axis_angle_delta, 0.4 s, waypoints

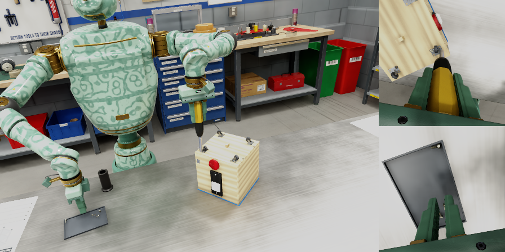R 492 -193 50, 0 0 -100, -100 -5 0, 10. L 494 265 317, -1 0 -100, 1 -100 0, 28. Base. Camera 1318 51 730, -87 19 -46, 26 96 -9

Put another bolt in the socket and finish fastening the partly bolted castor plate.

right position: -0.1 1.1 -1.1; rotation: 0.01 0.01 -1.00 5.3
left position: 0.0 0.0 -0.4; rotation: -0.44 0.61 -0.66 0.1; gripper: 0.0
base: 0.0 0.0 0.0
